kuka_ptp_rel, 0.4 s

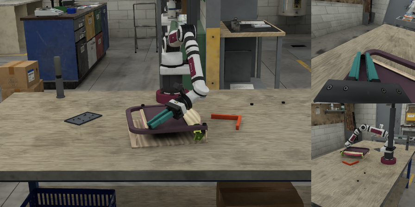R joints -14 67 76 -114 71 -60, 600 -66 88, 55 -76 -36, -81 -59 0, 15. Camera 2108 45 635, -95 -6 -29, -5 100 -3

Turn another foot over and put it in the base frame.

PTP_REL {A1 0.01, A2 0.64, A3 -0.40, A4 -0.15, A5 0.01, A6 0.27}
GRIP(12.3)
